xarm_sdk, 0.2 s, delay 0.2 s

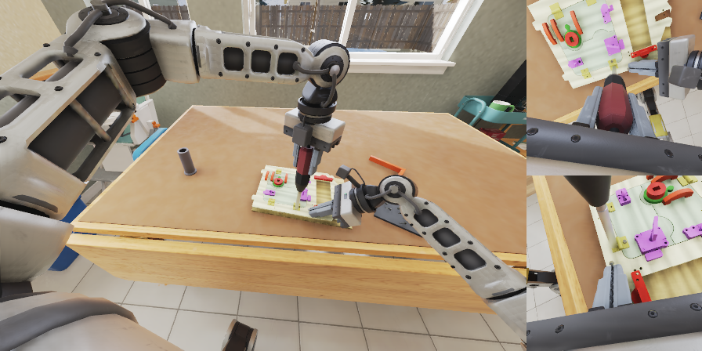R 459 -8 38, 1 71 -70, 100 0 1, 2. L 464 44 193, 0 -1 -100, -42 -91 1, 34. Base. Head 20 42. Camera 118 28 458, 70 25 -67, 34 -94 0
right.set_servo_cartesian([458.5, -8.2, 38.3, 179.5, -45.3, 90.3])
right.set_gripper_position(14)
left.set_servo_cartesian([464.0, 44.5, 193.4, 179.7, -0.4, -24.9])
left.set_gripper_position(264)
base.move(0.0, 0.0, 0.0)
head.move(19.6, 41.9)

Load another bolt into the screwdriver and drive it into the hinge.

right.set_servo_cartesian([458.6, -8.2, 35.2, 179.9, -45.1, 90.0])
right.set_gripper_position(1)
left.set_servo_cartesian([464.4, 45.7, 198.4, 179.9, -0.2, -25.0])
left.set_gripper_position(3)
base.move(0.0, 0.1, 0.0)
